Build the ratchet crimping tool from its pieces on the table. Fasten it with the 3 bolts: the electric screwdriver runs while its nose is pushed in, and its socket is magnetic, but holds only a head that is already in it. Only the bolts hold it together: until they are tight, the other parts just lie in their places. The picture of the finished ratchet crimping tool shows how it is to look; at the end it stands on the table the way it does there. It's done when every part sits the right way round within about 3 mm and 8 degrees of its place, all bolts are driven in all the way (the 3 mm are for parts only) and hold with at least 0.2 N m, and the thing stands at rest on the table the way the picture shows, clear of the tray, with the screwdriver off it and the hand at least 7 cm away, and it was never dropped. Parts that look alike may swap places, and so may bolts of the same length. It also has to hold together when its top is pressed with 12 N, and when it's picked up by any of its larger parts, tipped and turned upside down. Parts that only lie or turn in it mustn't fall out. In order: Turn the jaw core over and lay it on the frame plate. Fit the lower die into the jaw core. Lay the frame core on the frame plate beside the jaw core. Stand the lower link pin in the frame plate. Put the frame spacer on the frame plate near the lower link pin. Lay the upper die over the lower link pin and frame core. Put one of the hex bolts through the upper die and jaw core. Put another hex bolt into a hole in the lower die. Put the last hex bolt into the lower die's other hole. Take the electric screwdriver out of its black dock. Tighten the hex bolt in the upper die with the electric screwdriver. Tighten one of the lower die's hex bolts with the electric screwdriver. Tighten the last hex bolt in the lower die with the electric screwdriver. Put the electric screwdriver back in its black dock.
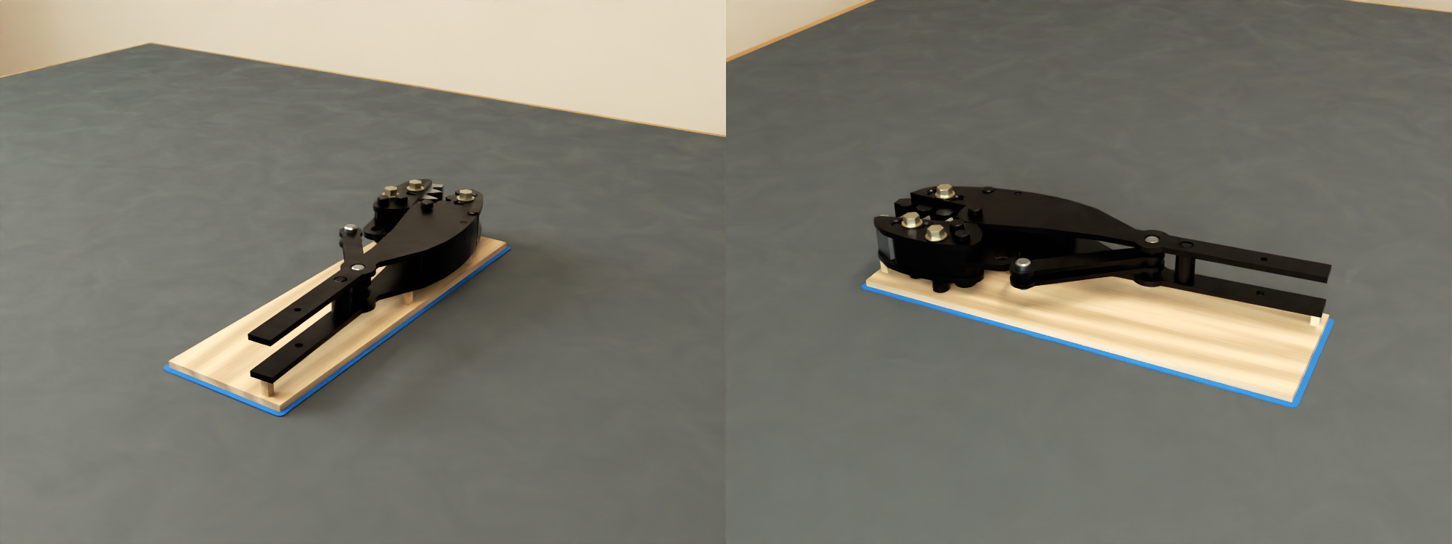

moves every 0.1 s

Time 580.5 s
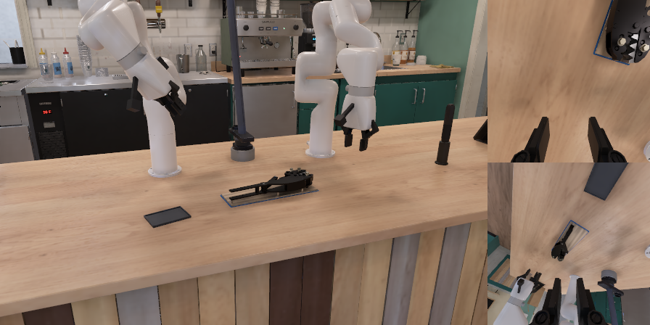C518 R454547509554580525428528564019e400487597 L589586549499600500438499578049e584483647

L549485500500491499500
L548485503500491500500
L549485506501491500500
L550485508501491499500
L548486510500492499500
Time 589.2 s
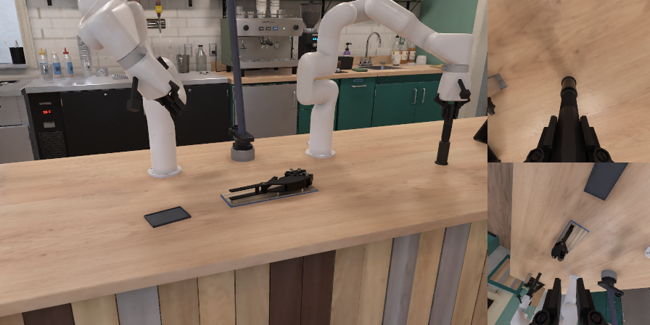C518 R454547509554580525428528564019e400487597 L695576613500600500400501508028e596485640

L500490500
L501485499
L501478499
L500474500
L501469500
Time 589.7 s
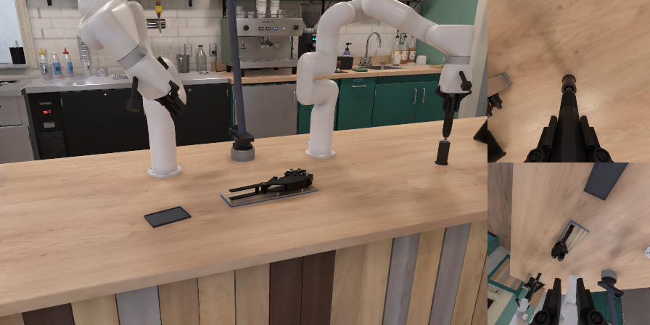C518 R454547509554580525428528564019e400487597 L695567613501600500400501508028e594484643

L499469499
L498468497500501500500
L497470494500502500500
L492474483500505500500
L487480472500508500500
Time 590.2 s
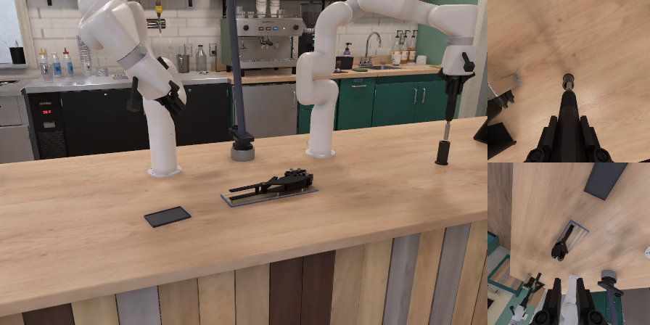C518 R454547509554580525428528564019e400487597 L693552610501600499401501512028e592484646

L480485461500510500500
L477488459500511500500
L474491458500513500500
L470494457500513500500
L467494458500513500500
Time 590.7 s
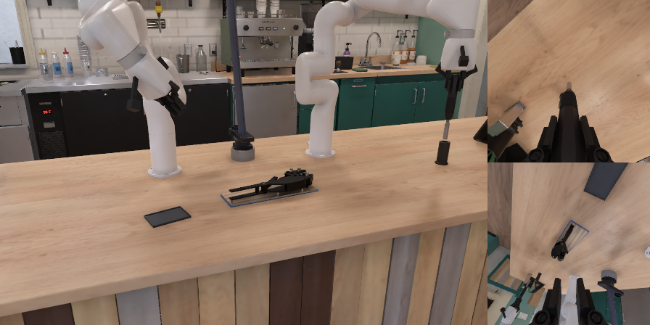C518 R454547509554580525428528564019e400487597 L680546587501600499406501533028e590483646

L465493462500513500500
L464494464500513501500
L465496467500512500500
L462497468500513500500
L460496469499513500500
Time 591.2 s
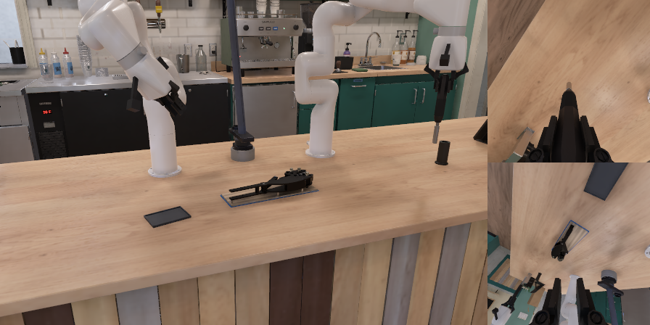C518 R454547509554580525428528564019e400487597 L660544568501600499417501555028e588483647

L457497470500513501500
L455498472500513500500
L452500475500514500500
L451499479500513500500
L451499481500513500500
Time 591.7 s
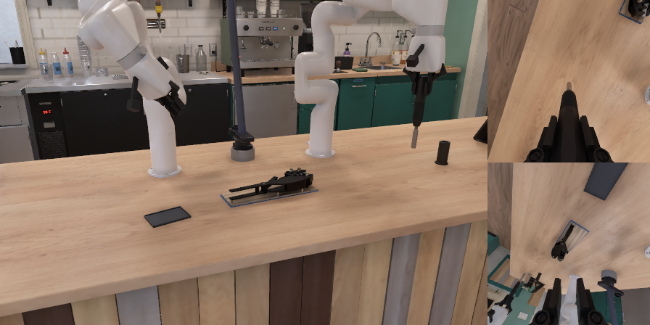C518 R454547509554580525428528564019e400487597 L635543553501600499433501574028e586483648

L452500481500514500500
L453501484500514500500
L448499486500514501500
L447500489500513500500
L449503491500513500500
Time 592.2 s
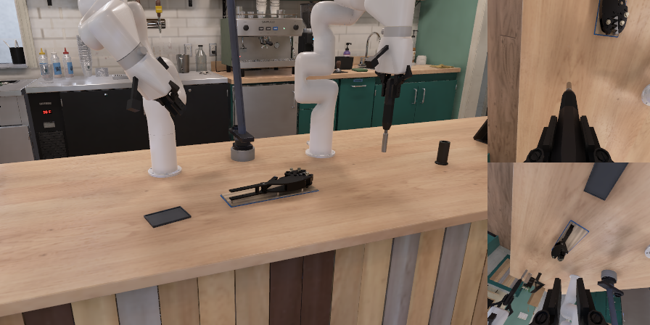C518 R454547509554580525428528564019e400487597 L611544545500600499452501588028e584483649

L449504495500514500500
L448503499500514500500
L448503502500514500500e502500505
L450504503500514500500
L451503506500514501500
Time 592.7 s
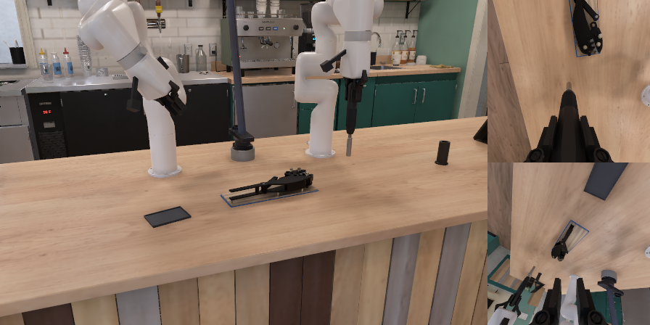C518 R454547509554580525428528564019e400487597 L579547544501600499480501598028e583483651

L452504510500514501500
L454504512500513500500
L460505512500512500500
L467505511500510500500
L474505510500507500500
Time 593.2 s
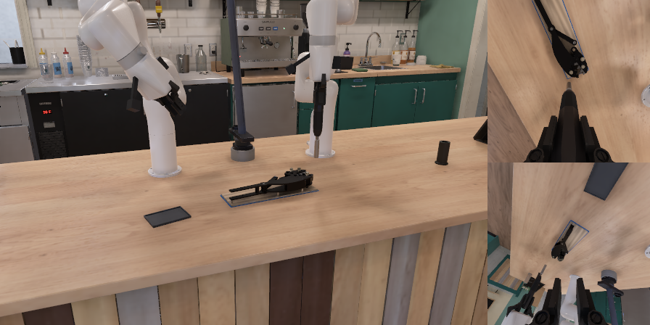C518 R454547509554580525428528564019e400487597 L556549549500600499503501600028e583483653

L482505507500505500500
L492503503
L497502501500501501500
hold
L500498500500500500500
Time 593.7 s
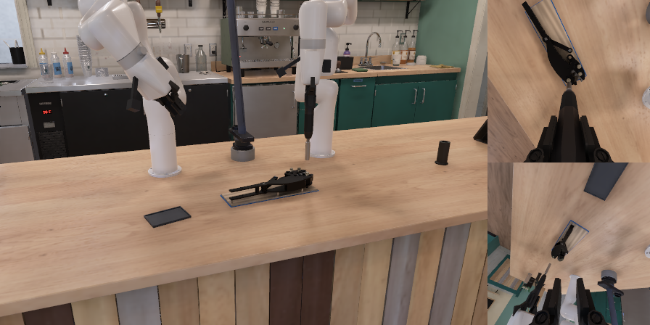C518 R454547509554580525428528564019e400487597 L551552551500600499509501600028e583483654

hold
hold
hold
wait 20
L500501500
L501506500
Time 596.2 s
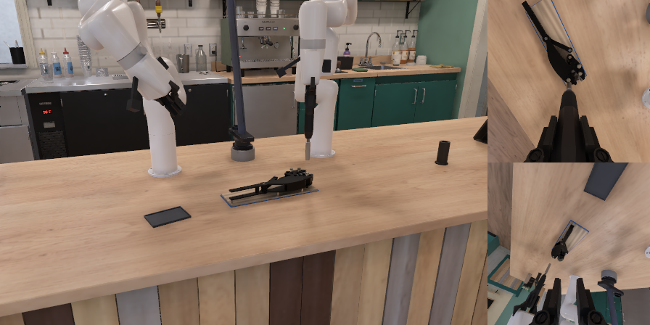C518 R454547509554580525428528564019e400487597 L551552551500600499508501600028e583483653

L501512500
L500516500
L499516501
L500512501
L501507500
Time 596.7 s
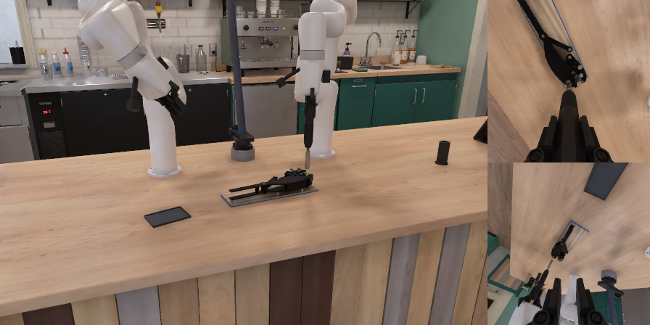C518 R454547509554580525428528564019e400487597 L551560551500600499508501600028e582483653

L501504499
L500502499
L500501500
L500501500
L500501500
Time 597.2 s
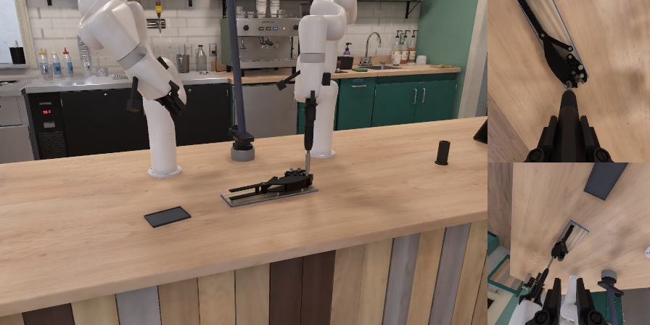C518 R454547509554580525428528564019e400487597 L551562551500600499508501600028e582483653

L500501500
L500503501
L500503501
L500503500
L500504500
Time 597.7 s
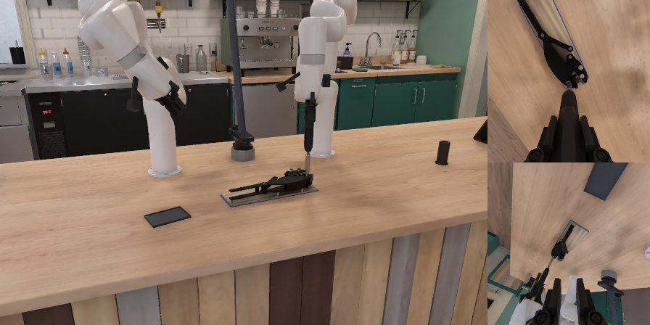C518 R454547509554580525428528564019e400487597 L551563551500600499508501600028e582483652

L500505500
L501506501
L501507501
L501503501
hold
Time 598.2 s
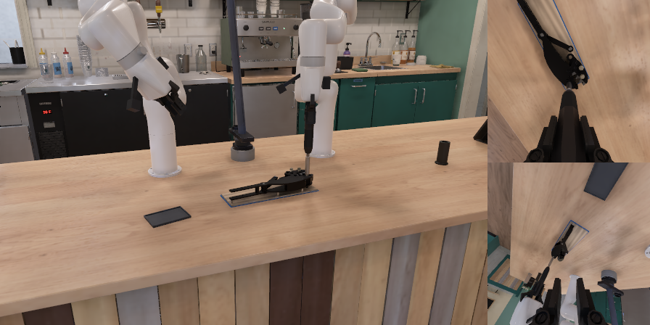C518 R454547509554580525428528564019e400487597 L551564551500600499508501600028e582483652

hold
hold
L500502500
L500501500
L500499500
L500499500
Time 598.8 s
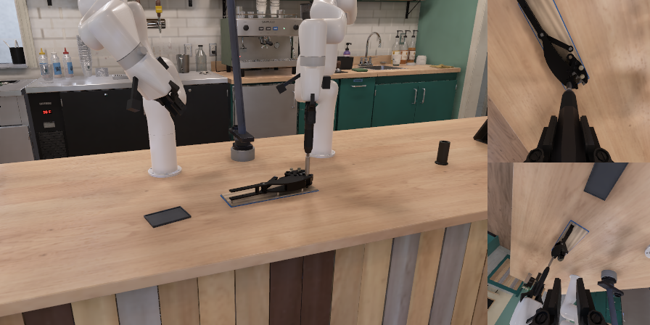C518 R454547509554580525428528564019e400487597 L551564551500600499508501600028e582483652

L500498500
hold
hold
hold
hold
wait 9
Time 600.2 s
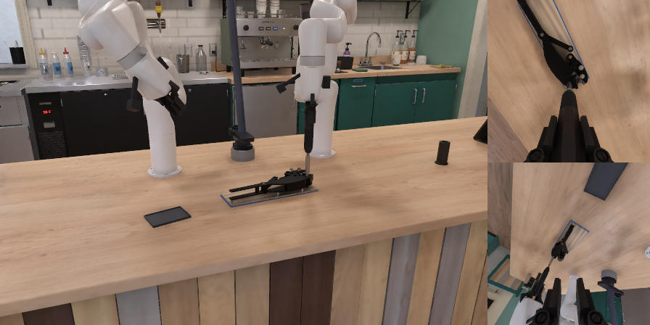C518 R454547509554580525428528564019e400487597 L551564551500600499508501600028e582483652

L500502500
L500506500
L500509500
L500509501
L501507501
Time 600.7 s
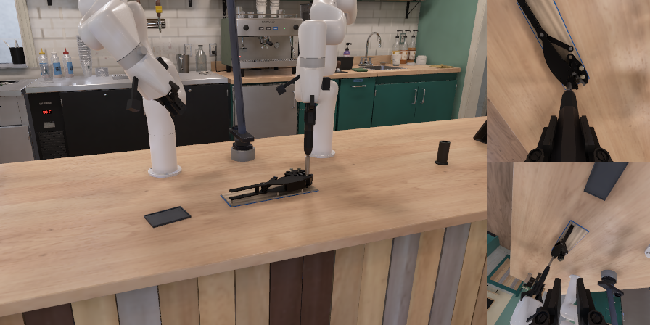C518 R454547509554580525428528564019e400487597 L551565551500600499508501600028e582483651

L501507501
hold
L500508501
hold
hold
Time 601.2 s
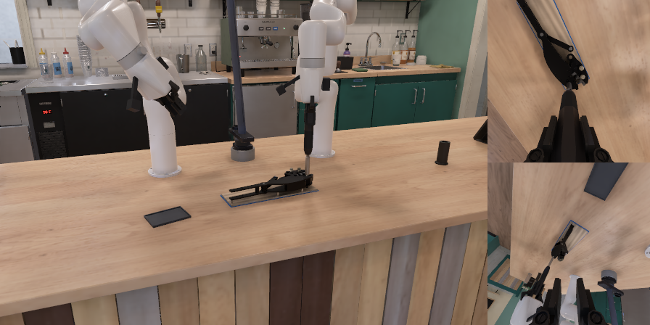C518 R454547509554580525428528564019e400487597 L551565551500600500508500600028e582483651

hold
hold
L501507502
hold
L501507501
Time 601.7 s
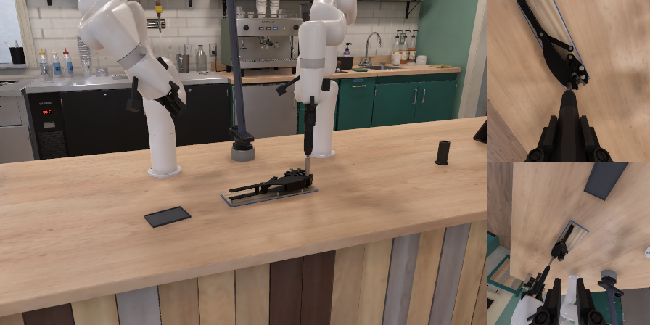C518 R454547509554580525428528564019e400487597 L551566551500600499508501600028e582483652

hold
L501507501
L500508501
hold
hold
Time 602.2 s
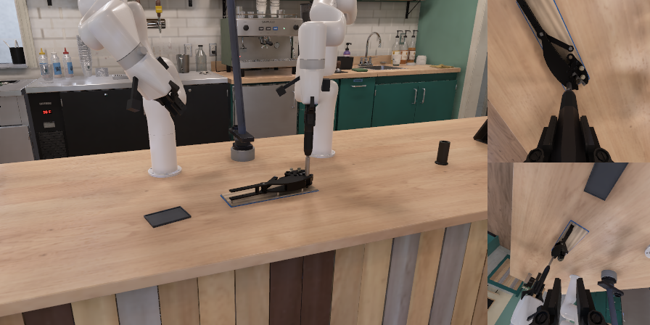C518 R454547509554580525428528564019e400487597 L551566551500600499508500600028e582483651

hold
hold
L501507501
hold
L501507501
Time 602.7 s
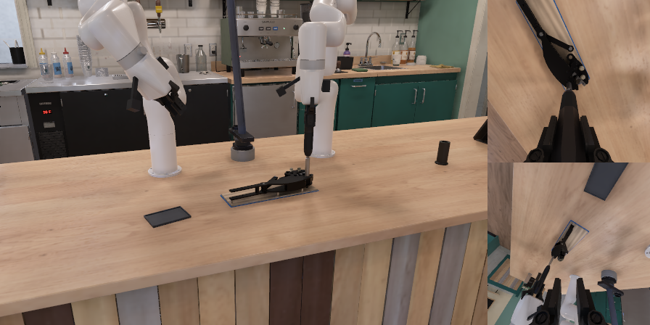C518 R454547509554580525428528564019e400487597 L551566551500600499508501600028e582483651

hold
L500507502
hold
L500507501
hold
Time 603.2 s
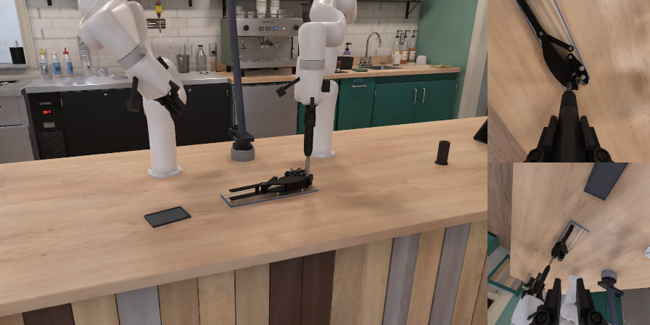C518 R454547509554580525428528564019e400487597 L551566551500600500508500600028e582483651

L501507501
hold
Le489500504
hold
hold
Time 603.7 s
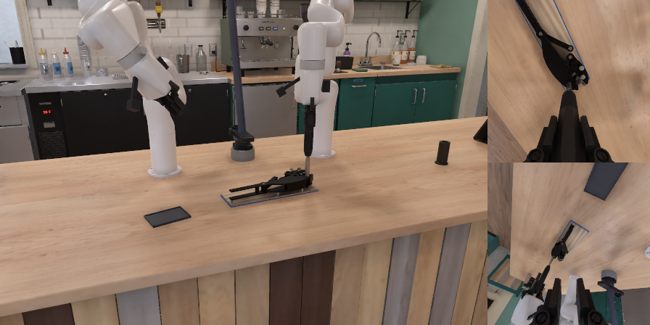C518 R454547509554580525428528564019e400487597 L551567551500600500508500600028e579483652

hold
hold
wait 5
L500505501
L500503501
L501499501
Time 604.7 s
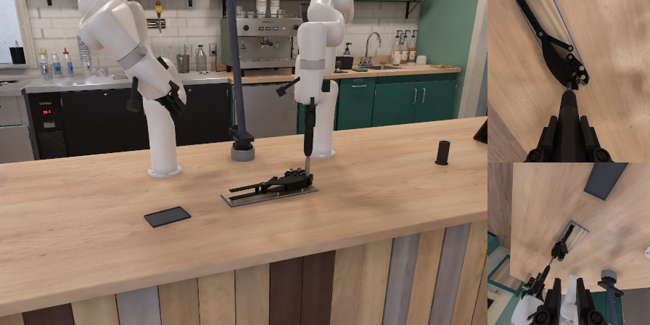C518 R454547509554580525428528564019e400487597 L551566551500600499508501600028e579483652

L501495500
L500490500
L499484501
L497484505
L495492511
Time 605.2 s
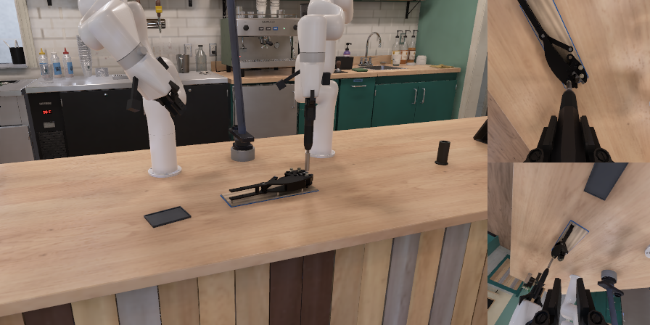C518 R454547509554580525428528564019e400487597 L551561551500600499508501600028e579483654

L493497514
L493498515
L493499515
L493499515
L495500511
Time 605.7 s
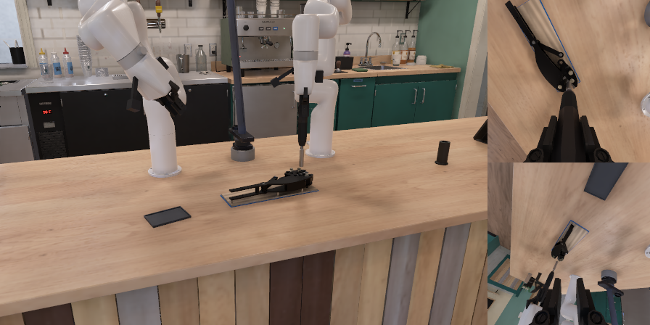C518 R454547509554580525428528564019e400487597 L547560560500600499508501600028e580484661

L497501506
L499503502
L499502500
L500502500
L500502500
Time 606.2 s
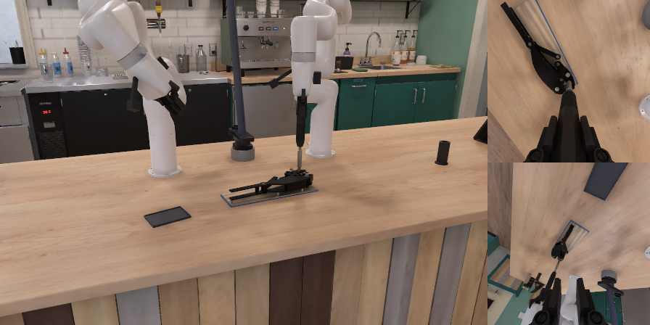C518 R454547509554580525428528564019e400487597 L546562562500600499508501600028e580484662

L500501500
L500501501
L501502501
L501503500
L501504500
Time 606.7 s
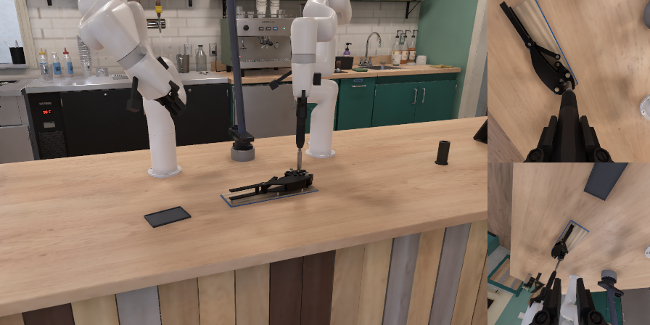C518 R454547509554580525428528564019e400487597 L546563562500600499508501600028e580484662

L500506500
L500507500
L500507501
L500507501
L500508502
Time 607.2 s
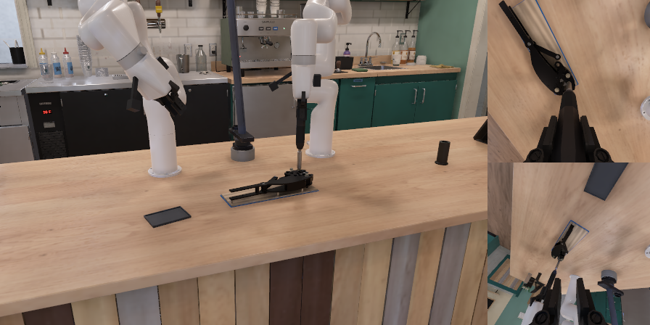C518 R454547509554580525428528564019e400487597 L546564561500600499508501600028e580484662

hold
hold
hold
hold
L500504501
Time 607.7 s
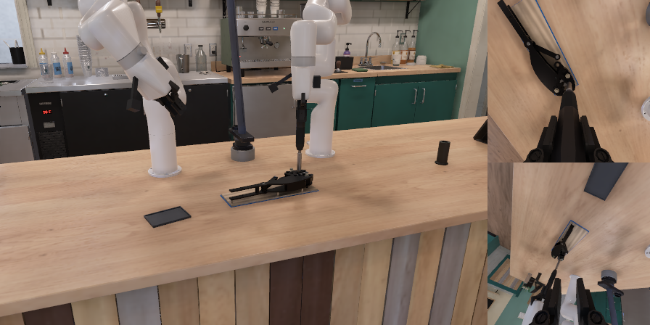C518 R454547509554580525428528564019e400487597 L546565562500600499508501600028e580484662

L500499501
hold
L501500500
L501499500
hold
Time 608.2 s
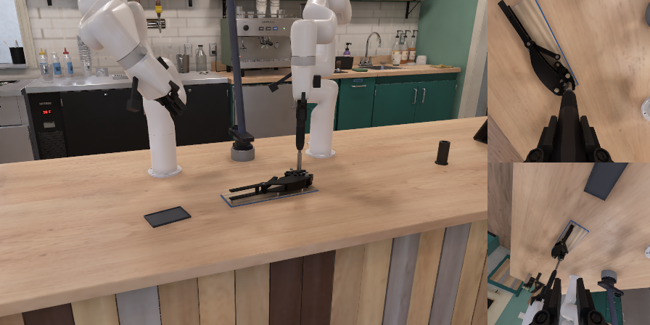C518 R454547509554580525428528564019e400487597 L546564562500600499508501600028e580484662

hold
hold
hold
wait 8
L500501500
L500505500
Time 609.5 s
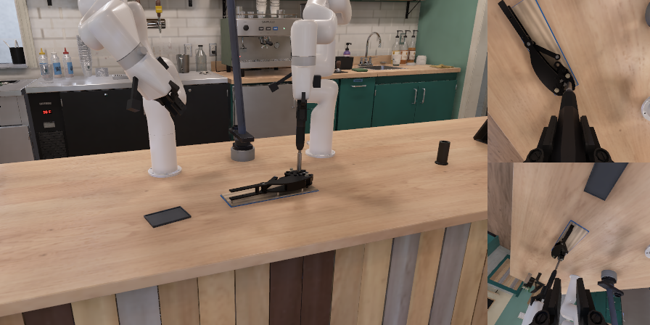C518 R454547509554580525428528564019e400487597 L546564562500600499508501600028e580484662

L500508500
L500508501
hold
L500506501
hold
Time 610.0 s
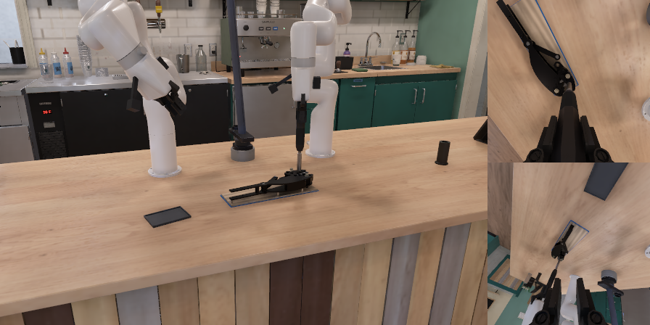C518 R454547509554580525428528564019e400487597 L546566561500600499508501600028e580484661

L501507501
hold
hold
L500507501
hold
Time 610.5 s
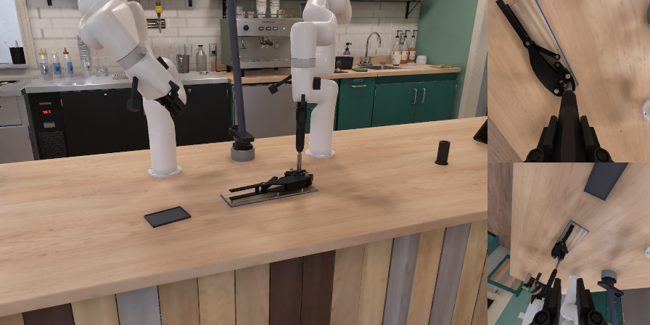C518 R454547509554580525428528564019e400487597 L546566561500600499508501600028e580484661

hold
L501507502500500500500
hold
hold
L501507501
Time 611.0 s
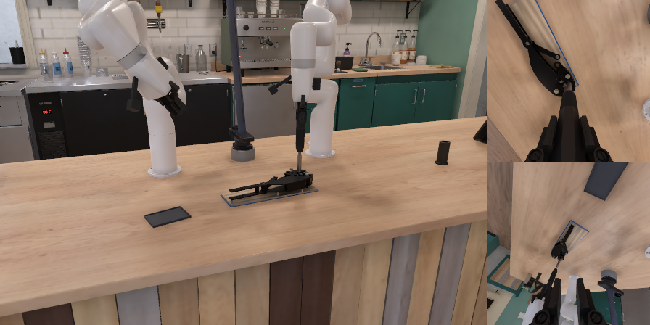C518 R454547509554580525428528564019e400487597 L546566561500600499508501600028e580484661

hold
hold
L501507501
hold
L500507501
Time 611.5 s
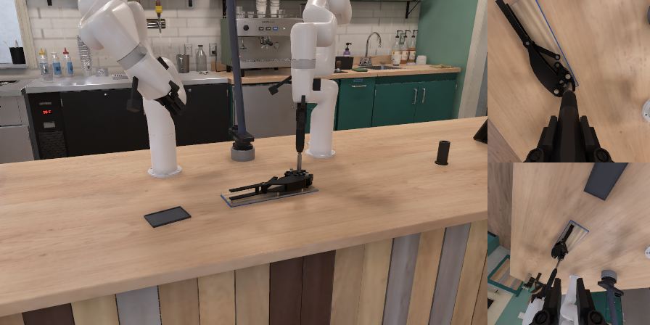C518 R454547509554580525428528564019e400487597 L546567561500600499508501600028e579484661

hold
hold
hold
L501508502
hold
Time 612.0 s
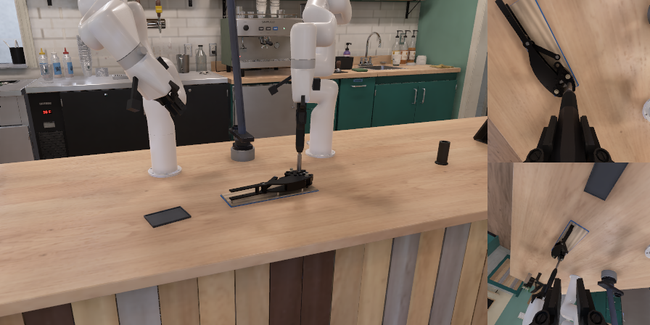C518 R454547509554580525428528564019e400487597 L546567561500600499508501600028e579484661

hold
L501507501
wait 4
Le486502506
hold
hold
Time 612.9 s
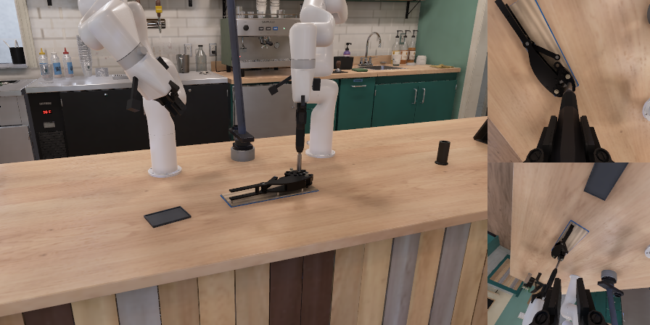C518 R454547509554580525428528564019e400487597 L546567561500600499508501600028e576484662

hold
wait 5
L501506502
L501503502
L501499502
L501495501
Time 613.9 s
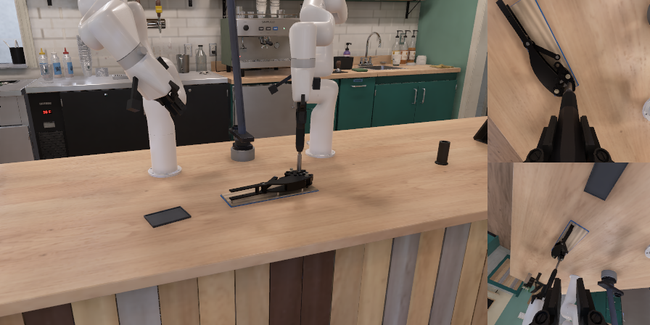C518 R454547509554580525428528564019e400487597 L546566561500600499508501600028e576485663

L500491500
L499485499
L492484499
L485492499
L484497499
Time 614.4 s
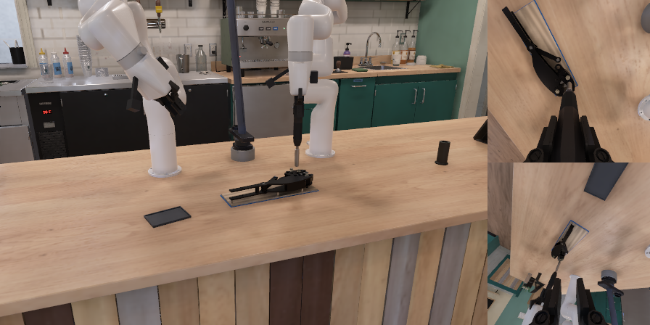C518 R454547509554580525428528564019e400487597 L543561561500600499508501600028e576484662

L489499499
L494501500
L498502500
L500502500
L500501500
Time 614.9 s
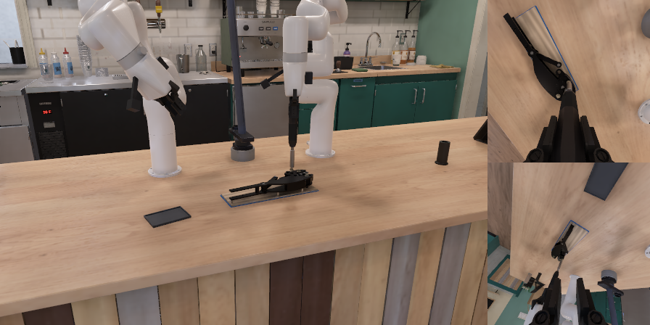C518 R454547509554580525428528564019e400487597 L540562561500600499508501600028e576484661

L499501500
hold
L500501500
L500502500
L500503501
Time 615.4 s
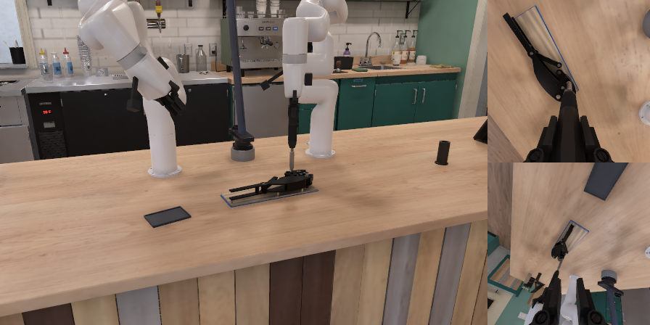C518 R454547509554580525428528564019e400487597 L539563561500600499508501600028e576484660

L500505501
L501506501
L501507501
L501507502
L501508502
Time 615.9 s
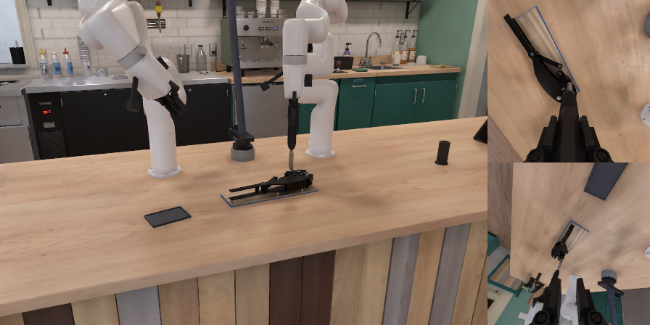C518 R454547509554580525428528564019e400487597 L539564561499600499508501600028e576484661

hold
hold
hold
hold
L501502502
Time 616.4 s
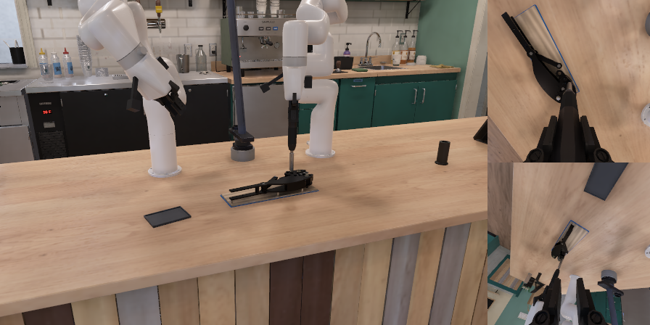C518 R454547509554580525428528564019e400487597 L539565561500600499508501600028e576484660

L501501501
L501500501
L500499501
L500499501
hold
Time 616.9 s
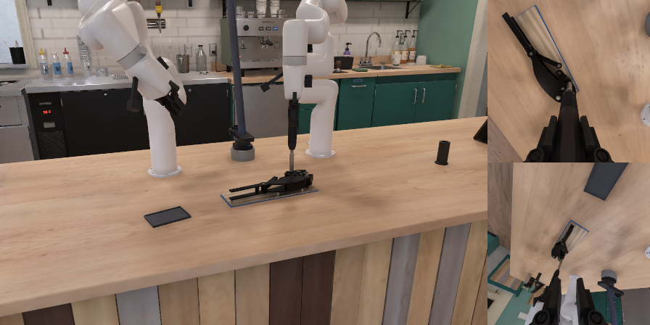C518 R454547509554580525428528564019e400487597 L539564561500600499508501600028e576484661

hold
hold
hold
hold
hold
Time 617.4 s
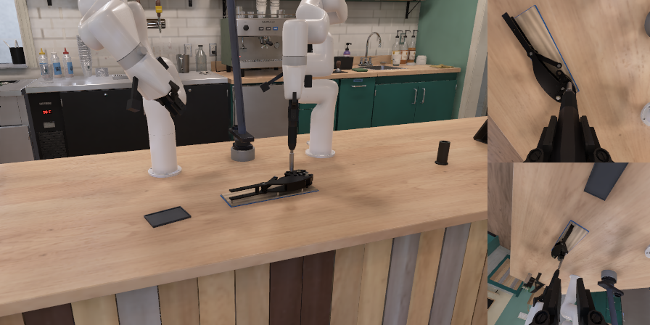C518 R454547509554580525428528564019e400487597 L539564561500600499508501600028e576484661

hold
hold
hold
hold
hold
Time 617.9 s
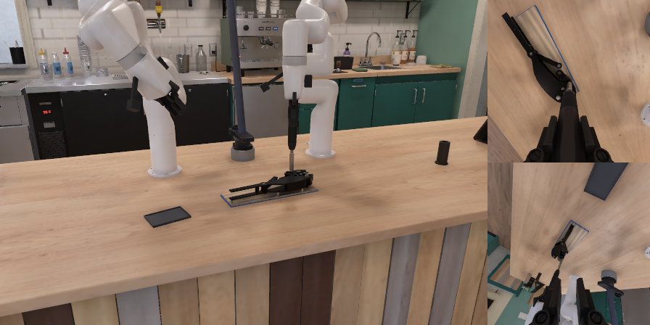C518 R454547509554580525428528564019e400487597 L539564561500600499508501600028e576484661

hold
hold
L500503500
L501507500
L501510501
